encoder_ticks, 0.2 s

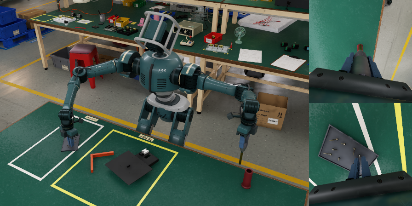R joints 87 42 -111 68 -83 68 -146, 554 -321 24, 0 0 -100, 16 99 0, 8. L joints 98 87 -77 73 -95 109 -114, 356 627 261, 0 -1 -100, -99 17 0, 37. Torso joints 347. Base. Camera 1550 816 1202, -74 -42 -53, -49 87 -1
3037,2524,789,2819,1103,2824,392,8,3159,3037,1167,2884,963,3292,751,37,347,0,0,2048

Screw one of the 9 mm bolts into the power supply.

3030,2521,789,2811,1103,2819,386,9,3160,3037,1168,2884,962,3294,752,0,347,0,0,2048
